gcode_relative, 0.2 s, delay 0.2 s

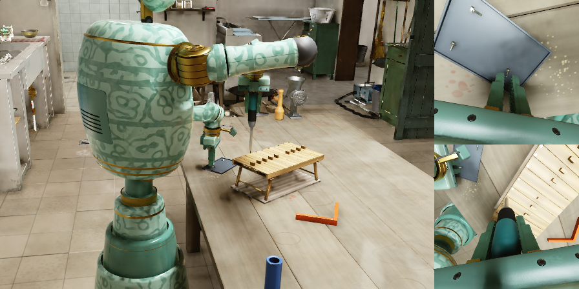R 408 -138 1049, 1 0 -100, 71 -71 0, 31. L 389 56 786, 0 0 -100, -81 -58 0, 10. Base. Camera -815 -1275 1507, 64 69 -34, 74 -67 2

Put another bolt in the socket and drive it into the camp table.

T1 G91 G1 X0.4 Y-0.2 Z0.1 A0.0 B0.0 C0.0 S0.0
T2 G91 G1 X0.1 Y0.0 Z-0.4
